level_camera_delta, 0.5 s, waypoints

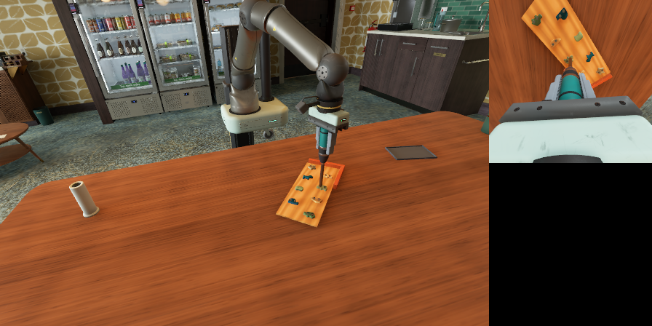R 215 362 644, 1 100 0, -45 0 89, 33. Base. Camera 522, -4 53 85, 100 8 0

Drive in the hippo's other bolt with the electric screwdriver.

R500512500501500499490
